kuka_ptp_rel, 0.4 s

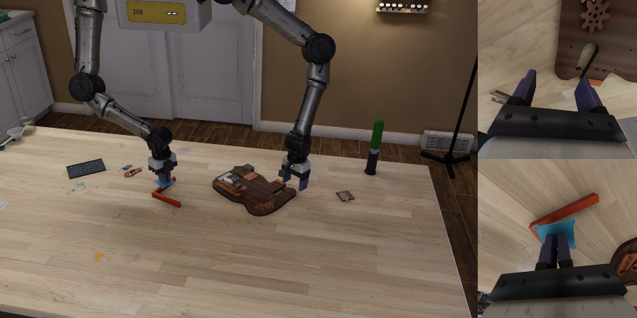R joints 22 8 -90 74 25 -68 25, 242 29 827, 0 0 -100, -82 57 0, 7. L joints -7 62 -58 78 51 -27 -7, 162 515 824, 1 0 -100, -56 -83 -1, 68. Torso joints 717. Base. Camera 1520 593 1780, -83 -18 -53, -21 98 0

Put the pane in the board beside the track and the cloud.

R: PTP_REL {A1 -0.12, A2 0.18, A3 -0.07, A4 0.21, A5 -0.07, A6 -0.05, A7 0.10}
R: GRIP(0.0)
L: PTP_REL {A1 -0.19, A2 -0.08, A3 0.02, A4 0.07, A5 -0.25, A6 0.03, A7 0.23}
SET_base({forward -0.8, left 123.6, turn_left 0.18})
